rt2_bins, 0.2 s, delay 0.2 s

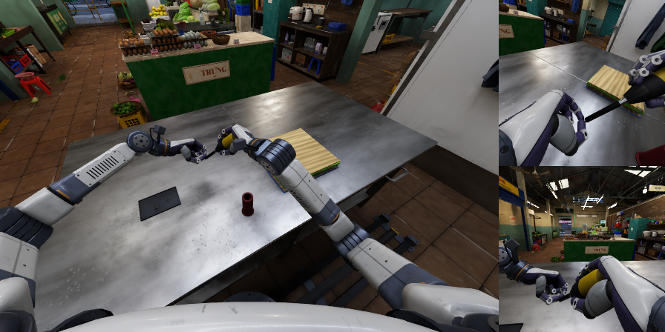R 556 90 228, 23 71 -67, 91 9 41, 27, tips 16 23 124, 23 65 125, 5 66 125, -10 43 56, -22 42 51. L 585 174 130, -25 -71 -66, -96 28 6, 0, tips 17 -41 106, 19 -54 108, 7 -45 64, -10 -42 57, -22 -41 52. Base. Head 0 48. Camera 129 0 598, 67 0 -74, 0 -100 0

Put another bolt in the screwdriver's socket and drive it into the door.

0 128 128 128 128 128 128 224 128 128 128 128 128 128 128 128 128 128 128 128 128 128 128 127 128 128 128 128 128 255 128 128 128 128 128 128 128 128 128 128 128 128 128 128 128 128 128 128 128 128
